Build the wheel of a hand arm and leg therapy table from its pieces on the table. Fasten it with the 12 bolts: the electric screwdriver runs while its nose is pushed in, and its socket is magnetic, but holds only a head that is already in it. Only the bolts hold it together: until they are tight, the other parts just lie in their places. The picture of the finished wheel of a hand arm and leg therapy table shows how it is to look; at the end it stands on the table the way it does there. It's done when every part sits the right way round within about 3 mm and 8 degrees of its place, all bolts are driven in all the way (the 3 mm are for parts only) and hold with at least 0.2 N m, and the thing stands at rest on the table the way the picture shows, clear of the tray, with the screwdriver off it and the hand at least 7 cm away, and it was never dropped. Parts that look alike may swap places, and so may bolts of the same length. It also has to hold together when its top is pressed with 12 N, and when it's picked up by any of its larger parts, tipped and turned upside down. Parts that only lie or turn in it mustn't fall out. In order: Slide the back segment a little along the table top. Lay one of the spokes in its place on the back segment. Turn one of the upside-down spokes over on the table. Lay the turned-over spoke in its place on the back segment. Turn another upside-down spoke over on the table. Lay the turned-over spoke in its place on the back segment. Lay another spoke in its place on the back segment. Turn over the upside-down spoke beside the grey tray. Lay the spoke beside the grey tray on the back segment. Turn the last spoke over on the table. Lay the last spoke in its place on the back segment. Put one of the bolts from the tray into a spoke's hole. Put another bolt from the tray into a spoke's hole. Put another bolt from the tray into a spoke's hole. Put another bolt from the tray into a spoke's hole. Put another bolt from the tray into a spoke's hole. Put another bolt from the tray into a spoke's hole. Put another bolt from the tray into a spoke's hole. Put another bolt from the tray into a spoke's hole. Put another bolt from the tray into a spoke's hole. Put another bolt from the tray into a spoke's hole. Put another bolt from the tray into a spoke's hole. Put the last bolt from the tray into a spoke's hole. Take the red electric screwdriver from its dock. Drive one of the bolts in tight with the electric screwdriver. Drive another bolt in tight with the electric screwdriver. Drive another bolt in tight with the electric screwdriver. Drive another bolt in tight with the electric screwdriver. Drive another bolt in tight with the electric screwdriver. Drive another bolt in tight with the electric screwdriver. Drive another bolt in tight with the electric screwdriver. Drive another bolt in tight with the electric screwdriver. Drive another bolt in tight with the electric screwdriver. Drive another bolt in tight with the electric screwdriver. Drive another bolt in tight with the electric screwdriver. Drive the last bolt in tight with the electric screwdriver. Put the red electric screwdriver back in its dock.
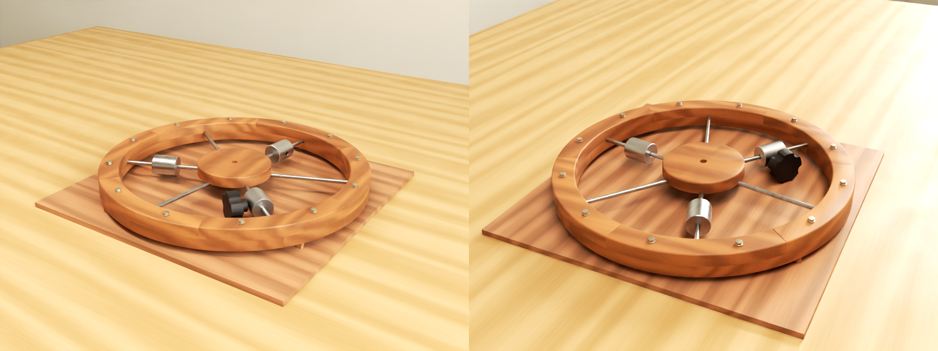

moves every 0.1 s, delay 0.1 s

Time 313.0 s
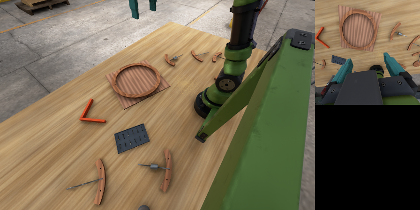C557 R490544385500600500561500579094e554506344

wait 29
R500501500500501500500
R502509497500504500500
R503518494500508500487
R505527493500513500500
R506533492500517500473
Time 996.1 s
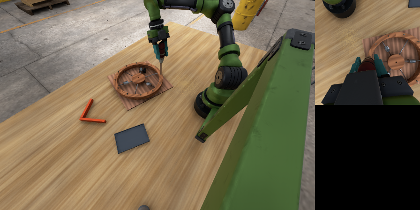C557 R509592383521593470416502446039e575547401

R500508501
hold
hold
R500507500
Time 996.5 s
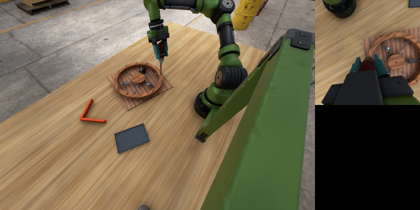C557 R509592383521593470416502446039e575547401

hold
hold
R500508500
hold
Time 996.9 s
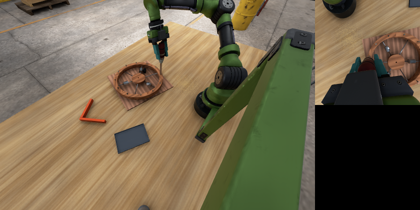C557 R509592383521593470416502446039e575547401

R501507500
hold
hold
R500508500
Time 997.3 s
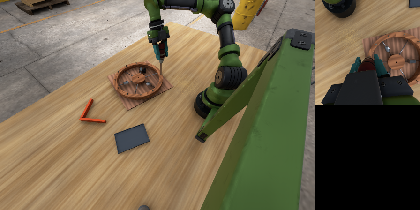C557 R510592383521593470416502446039e575548401

hold
hold
hold
hold
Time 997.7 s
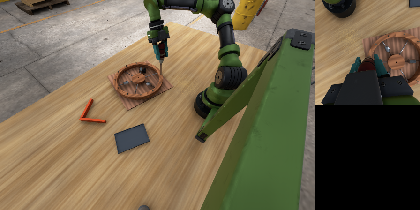C557 R509593383521593470416502446039e575548401

hold
hold
hold
hold
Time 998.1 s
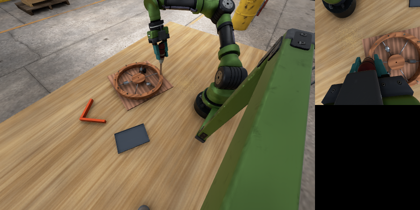C557 R510593383521593470416502446039e575548401

hold
hold
hold
hold
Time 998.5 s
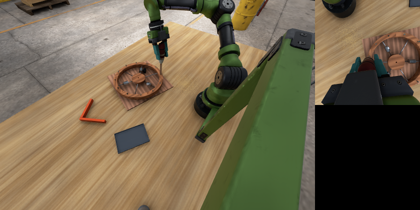C557 R510593383521593470416502446039e575548401

R500508500
hold
hold
R501507501
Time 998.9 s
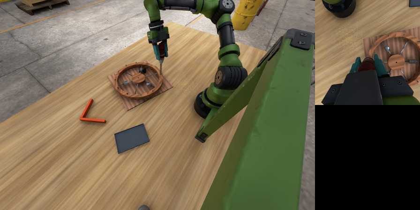C557 R509593383521593470416502446039e575548401

hold
hold
R500507500
R500508500
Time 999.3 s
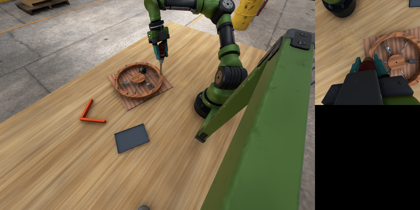C557 R510593383521593470416502446039e575548401

hold
hold
hold
hold
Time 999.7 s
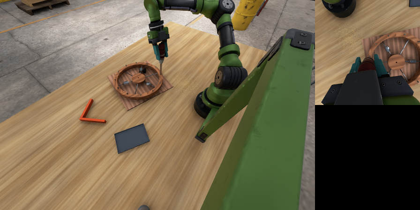C557 R509593383521593470416502446039e575548401

hold
hold
hold
hold
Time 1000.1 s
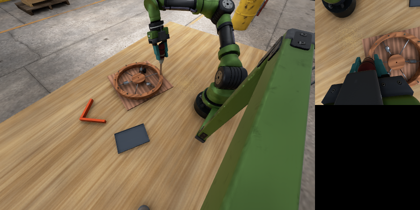C557 R509593383521593470416502446039e575548401

hold
hold
hold
R500508500
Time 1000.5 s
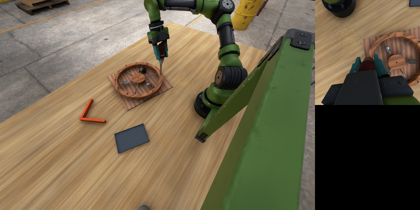C557 R509593383521593470416502446039e575548401

hold
hold
R501507500
hold
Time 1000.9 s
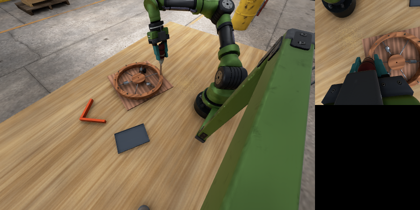C557 R510593383521593470416502446039e575548401

hold
R500507500
hold
R500508500
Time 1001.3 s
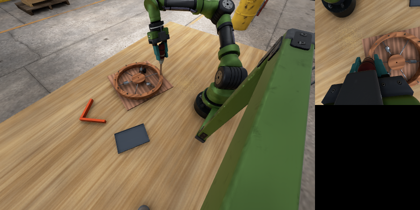C557 R509594383521593470416502446039e575548401

hold
hold
R501507500
hold
